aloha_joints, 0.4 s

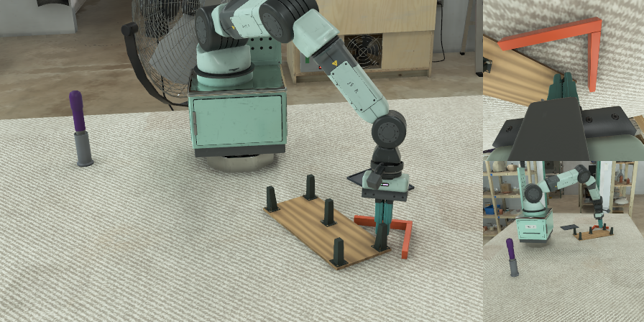R joints -22 68 26 80 -54 40 -86, 484 303 37, 17 -6 -98, 32 95 0, 6. Camera 1819 -7 840, -91 0 -42, 3 100 -4
[-0.390, 1.194, 0.448, 1.389, -0.950, 0.704, -1.508, 0.06]

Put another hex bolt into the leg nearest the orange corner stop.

[-0.394, 1.202, 0.437, 1.386, -0.959, 0.690, -1.499, 0.05]
